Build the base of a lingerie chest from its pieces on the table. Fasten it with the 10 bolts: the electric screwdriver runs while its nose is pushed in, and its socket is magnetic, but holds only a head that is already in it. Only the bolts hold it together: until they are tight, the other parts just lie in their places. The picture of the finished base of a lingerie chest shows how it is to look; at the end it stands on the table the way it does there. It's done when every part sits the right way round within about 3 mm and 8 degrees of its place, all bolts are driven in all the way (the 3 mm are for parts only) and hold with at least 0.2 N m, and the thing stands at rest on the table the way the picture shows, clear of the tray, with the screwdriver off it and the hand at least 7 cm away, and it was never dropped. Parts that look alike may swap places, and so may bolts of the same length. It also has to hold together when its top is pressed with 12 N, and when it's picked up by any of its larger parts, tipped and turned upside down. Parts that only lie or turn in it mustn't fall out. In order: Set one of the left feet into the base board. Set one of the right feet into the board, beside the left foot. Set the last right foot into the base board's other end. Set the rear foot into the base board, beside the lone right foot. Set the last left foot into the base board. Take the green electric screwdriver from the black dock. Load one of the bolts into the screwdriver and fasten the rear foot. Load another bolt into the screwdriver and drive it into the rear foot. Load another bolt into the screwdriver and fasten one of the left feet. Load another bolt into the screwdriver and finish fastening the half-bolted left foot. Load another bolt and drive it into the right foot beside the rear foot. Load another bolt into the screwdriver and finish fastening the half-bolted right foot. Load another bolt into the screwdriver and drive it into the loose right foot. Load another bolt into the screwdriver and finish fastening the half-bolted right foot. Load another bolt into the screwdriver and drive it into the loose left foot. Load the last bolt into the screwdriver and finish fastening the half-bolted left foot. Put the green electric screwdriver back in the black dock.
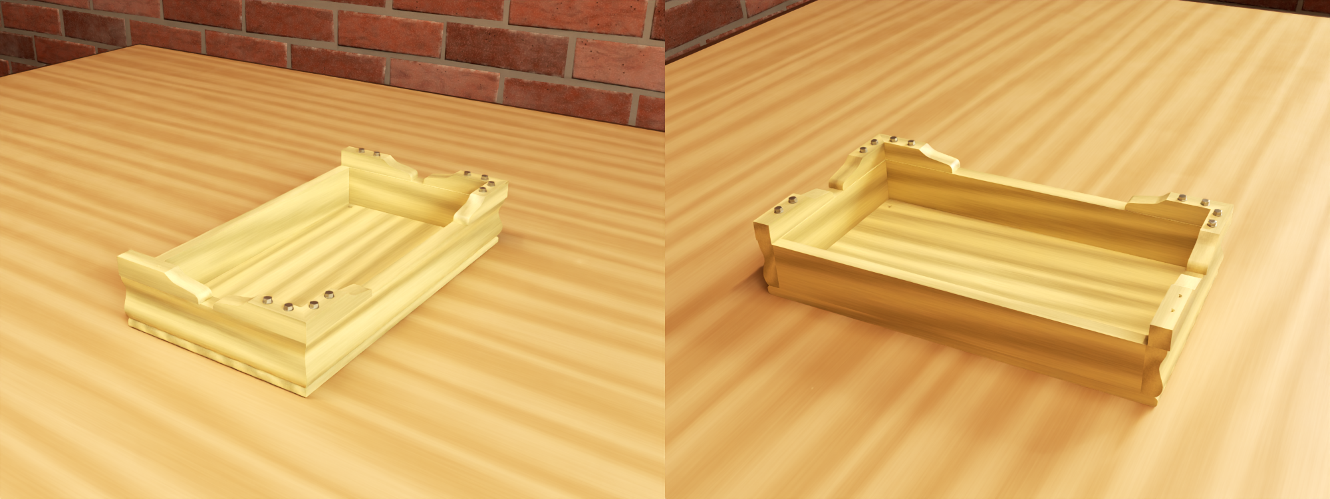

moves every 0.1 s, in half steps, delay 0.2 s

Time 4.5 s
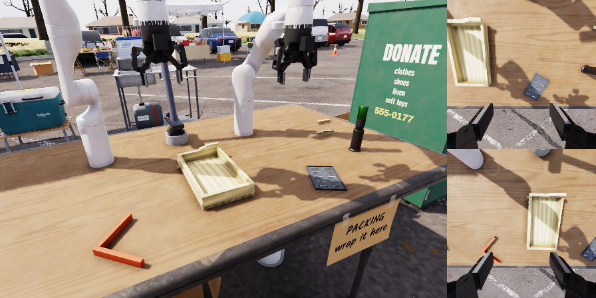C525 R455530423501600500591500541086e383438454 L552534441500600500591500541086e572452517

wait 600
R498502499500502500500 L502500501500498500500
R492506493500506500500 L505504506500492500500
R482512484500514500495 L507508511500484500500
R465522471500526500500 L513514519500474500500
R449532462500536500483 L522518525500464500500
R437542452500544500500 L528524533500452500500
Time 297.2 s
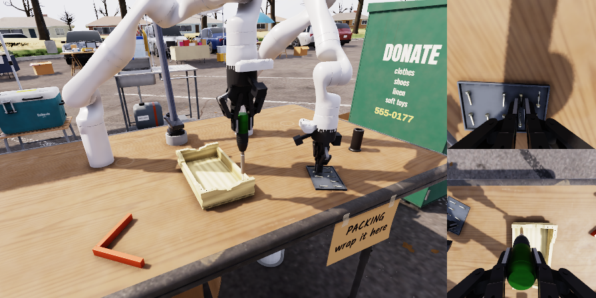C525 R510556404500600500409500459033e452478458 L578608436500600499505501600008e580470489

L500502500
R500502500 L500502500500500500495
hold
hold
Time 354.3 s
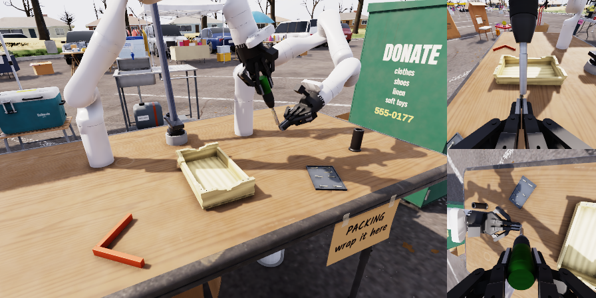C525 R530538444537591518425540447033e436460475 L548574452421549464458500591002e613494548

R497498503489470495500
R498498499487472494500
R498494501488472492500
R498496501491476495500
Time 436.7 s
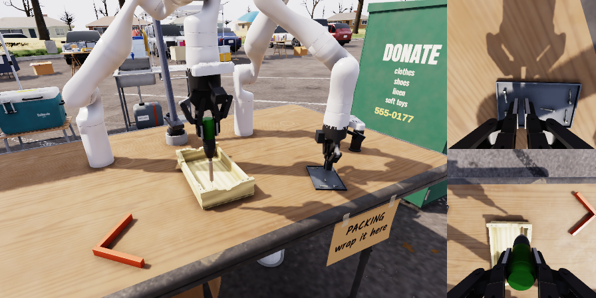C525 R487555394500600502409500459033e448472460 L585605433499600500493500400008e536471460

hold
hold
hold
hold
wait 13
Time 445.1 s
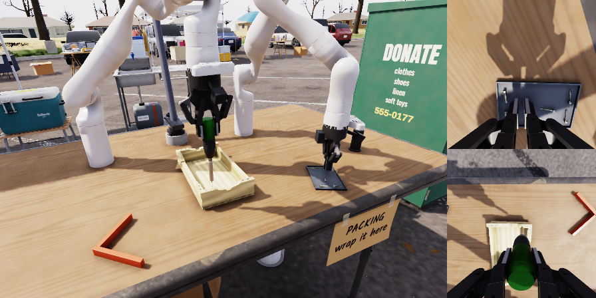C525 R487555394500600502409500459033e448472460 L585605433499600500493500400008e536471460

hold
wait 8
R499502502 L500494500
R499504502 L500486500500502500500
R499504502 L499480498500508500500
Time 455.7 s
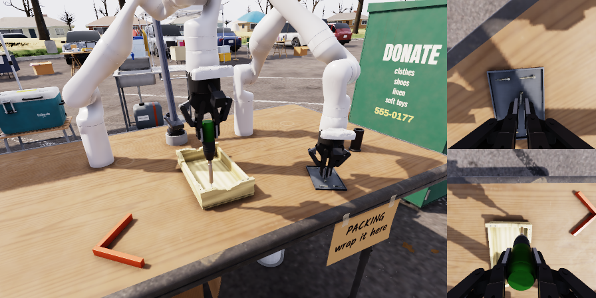C525 R487557394500600502409500459033e448472461 L578605423500600499401500517008e547468467

hold
hold
hold
hold
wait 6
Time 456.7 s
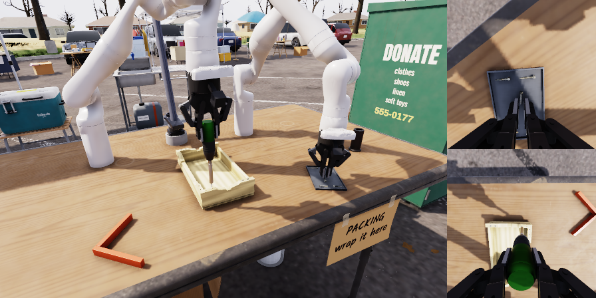C525 R487557394500600502409500459033e448472461 L578605423500600499401500517008e547468467

hold
hold
hold
hold
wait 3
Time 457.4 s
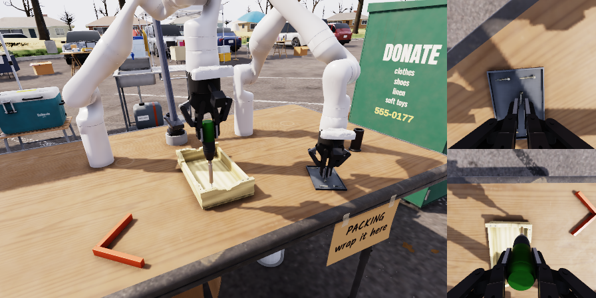C525 R487557394500600502409500459033e448472461 L578605423500600499401500517008e547468467

hold
R500500500 L500502500
R500502500 L500506500500502500500
R500508500 L499510502500504500500
R500514500 L501512502500506500500
R498518499 L504512501500506500500
R498516501 L502512501
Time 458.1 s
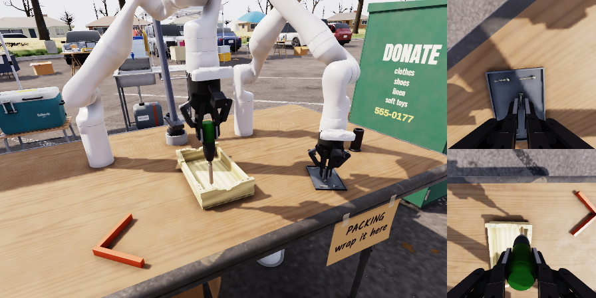C525 R487558394500600502409500459033e448472461 L578606423500600499402500519008e547468466

R498512501 L500508500
R497512503 L500506500
R497516503
R499516504
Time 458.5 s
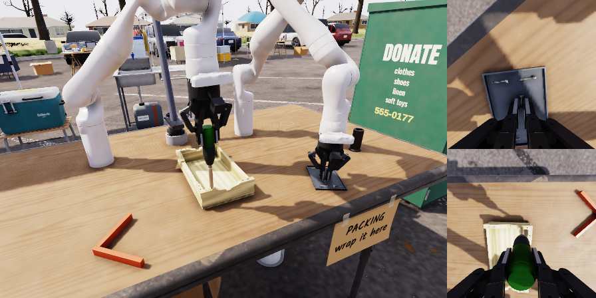C525 R487560394500600502409501459033e449473461 L579609423500600499402500521008e548470466

R499514502501500502500
R499514502 L500504500500500500495
hold
R497514503
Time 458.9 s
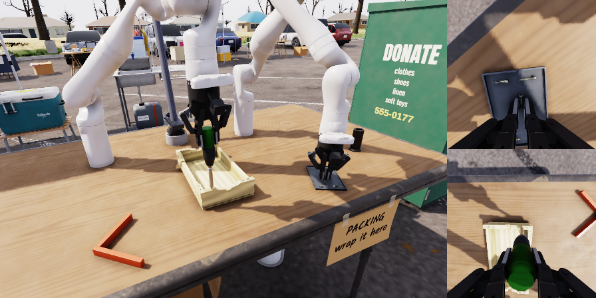C525 R487561394500600501409501459033e449473461 L579609423500600499402500521008e548470465

hold
hold
hold
hold
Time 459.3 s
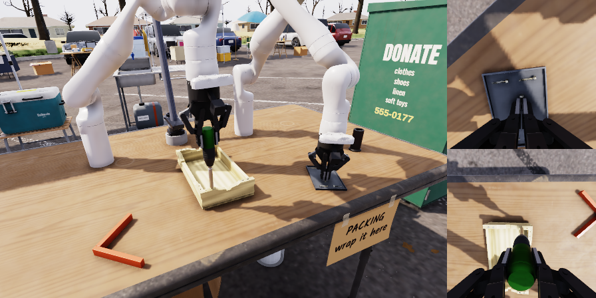C525 R487561394500600502409501459033e449473462 L579609423500600499402500521002e548470465

hold
hold
hold
hold
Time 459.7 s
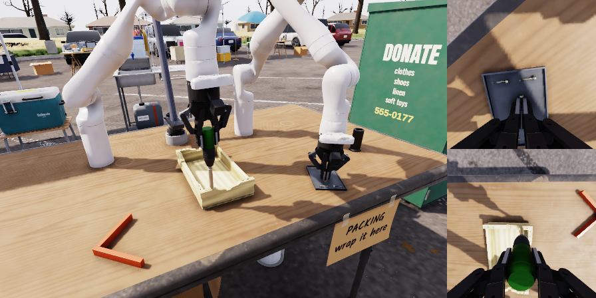C525 R487561394500600502409501459033e449473462 L579609423500600499402500521002e548470465

R497514503
hold
hold
hold
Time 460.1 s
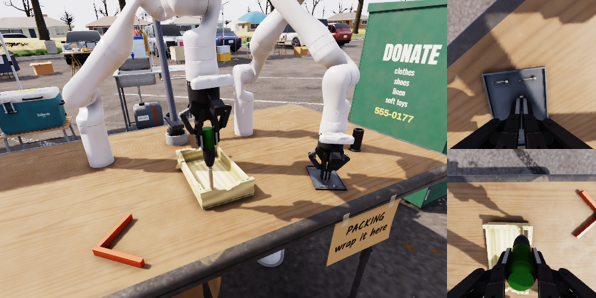C525 R487561394500600502409501459033e449473462 L579609423500600499402500521002e548470465

R499514504
hold
hold
hold
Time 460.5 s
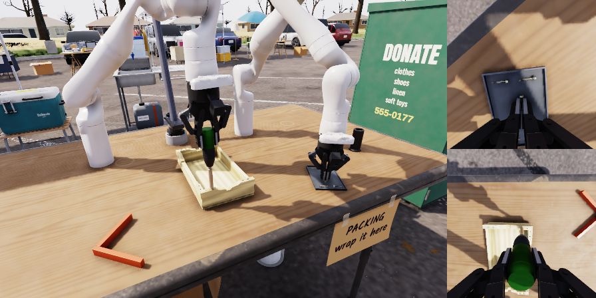C525 R487562394501600501409501459033e449473462 L579609423500600499402500521002e548470465

hold
hold
hold
R497514503
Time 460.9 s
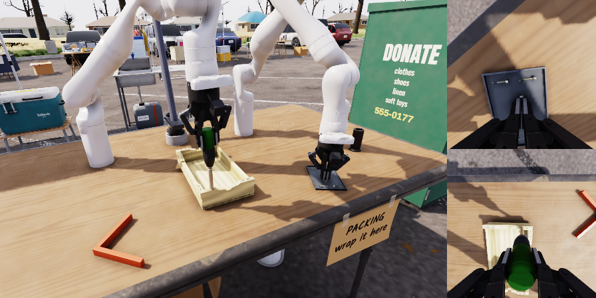C525 R487562394501600501409501459033e449473462 L579609423500600499402500521002e548470465

hold
hold
R499514504
hold
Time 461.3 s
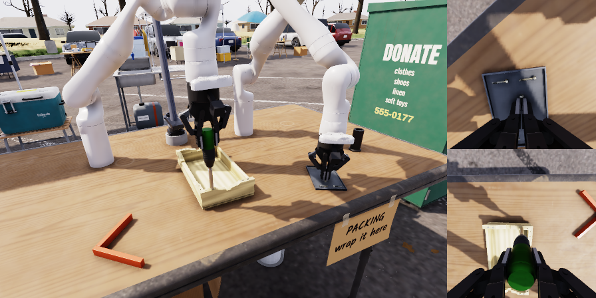C525 R487562394501600501409501459033e449473462 L579609423500600499402500521002e548470465

hold
hold
hold
hold
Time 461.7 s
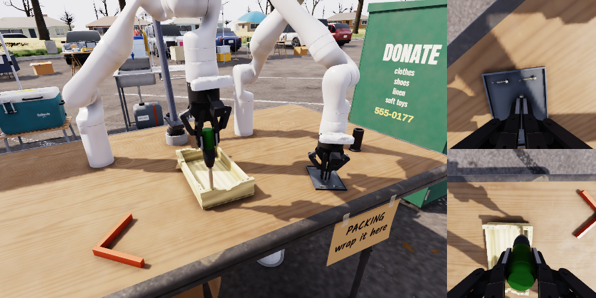C525 R487562394501600501409501459033e449473462 L579609423500600499402500521002e548470465

hold
R497514503
hold
hold
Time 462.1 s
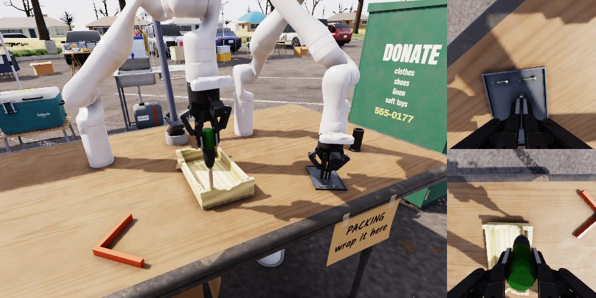C525 R487562394501600501409501459033e449473462 L579609423500600499402500521002e548470465

hold
hold
hold
hold
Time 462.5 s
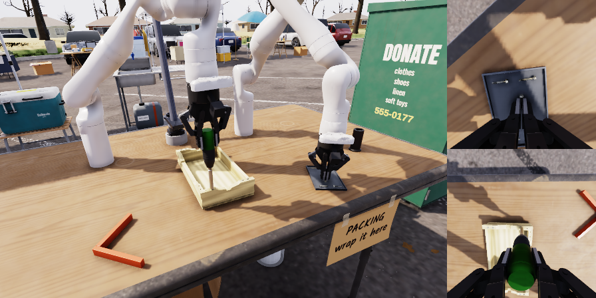C525 R487562394501600501409501459033e449473462 L579609423500600499402500521002e548470465

hold
R499514504
hold
hold
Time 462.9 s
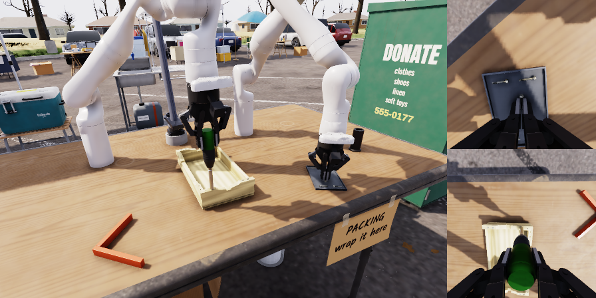C525 R487562394501600501409501459033e449473462 L579609423500600499402500521002e548470465

hold
hold
hold
R497514503
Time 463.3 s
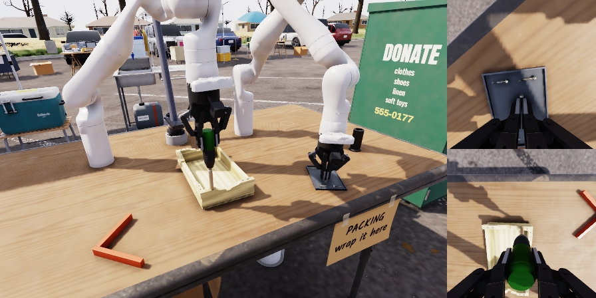C525 R487563394501600501409501459033e449473462 L579609423500600499402500521002e548470465

hold
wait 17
R499512504 L500498500
R499510502 L500492500
R498506501502500501500 L499480502500502500500
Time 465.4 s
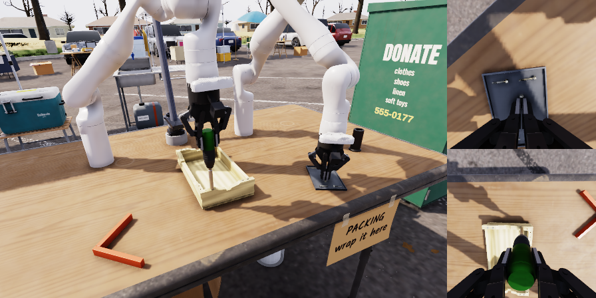C525 R487563394501600501409501459033e449473462 L579609423500600499402500521002e548470465

R496502499502500499500 L499468502
R491500495504500493500 L494464505498506506500
R485502494507500490500 L489464509497510512500
R478502489509500482500 L485466514494514515500
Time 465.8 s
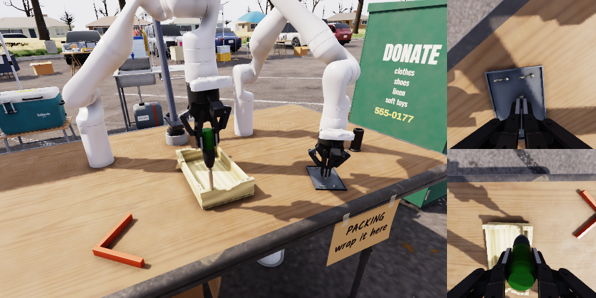C525 R487562394501600502409502459033e448472461 L579606424500600499402500522002e548468467

R472504488511500478500e471474477 L477470520490518520500
R470506487511500476500 L474474524487522523500
R472506490511500476500 L474476526484524525500
R470508489511500476500 L472476525484524525500
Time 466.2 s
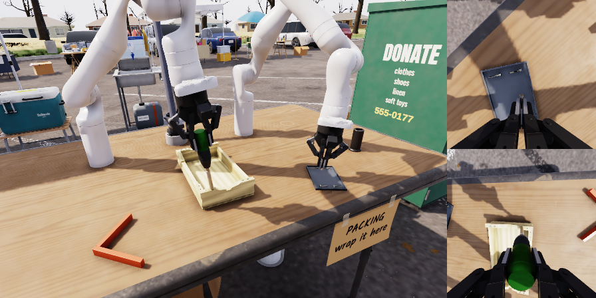C525 R482562392513599508410516459033e443467457 L575598427489599495406492532002e553463476

R470510489512500474500 L472476525484524525500
R472510488511500476500 L472474523482524524500
R474510490511500478500 L471478527481522523500
R478506491509500482500 L471476527479522523500
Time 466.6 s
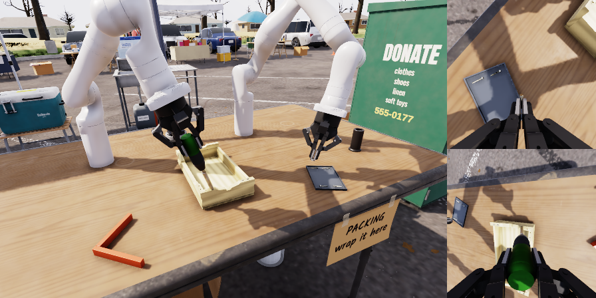C525 R476563389531594516415535462033e435462449 L569593432472595487415482550002e563460487

R479498494506500487500 L469476526479522523500
R486484498504496493500 L472476525479522523500e546510543
R494474500499496496500 L474478526477520522500
R509468511494492498500 L474478526477520522500
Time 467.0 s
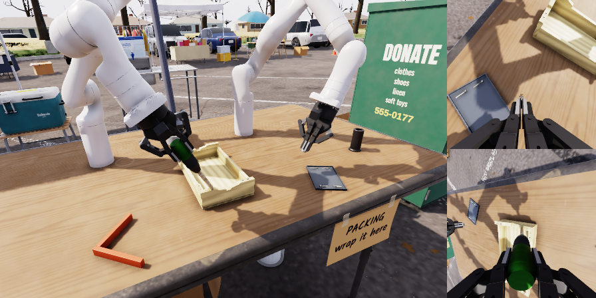C525 R471565387543588522420548464033e430461440 L564588437457588481426478564002e573459498

R528464531492484498500 L474476526475520522500
R549462548488478497500e497482551 L472474525475518522500
R561462555484474497500 L472476525473518521500
R572462567482470497500 L472476525472516519500
